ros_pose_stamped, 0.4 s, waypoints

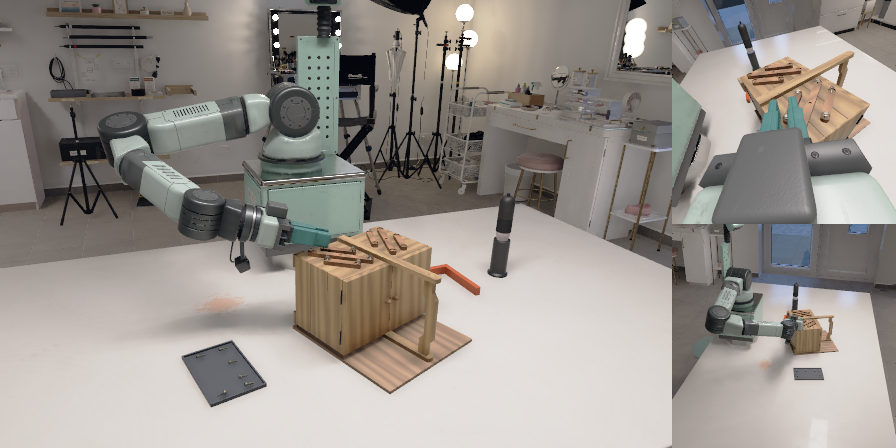R 334 -71 189, 16 95 -26, 99 -15 4, 14. Camera 1160 -374 549, -87 35 -35, 37 93 2
pose: {position: {x: 0.3343, y: -0.0711, z: 0.1895}, orientation: {x: -0.595, y: -0.525, z: -0.472, w: 0.383}}
gripper: {position: 0.0142}

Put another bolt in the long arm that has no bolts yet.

pose: {position: {x: 0.3544, y: -0.0775, z: 0.2163}, orientation: {x: -0.627, y: -0.508, z: -0.474, w: 0.352}}
